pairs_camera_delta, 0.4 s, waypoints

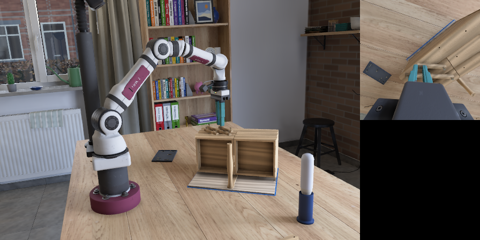R 168 10 1316, 6 97 23, 44 19 -88, 12. Camera 523, -6 -97 -23

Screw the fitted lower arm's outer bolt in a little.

position x=+0 y=+0 z=+0 rotation rx=+0.0 ry=+0.2 rz=+0.0 grip=-6
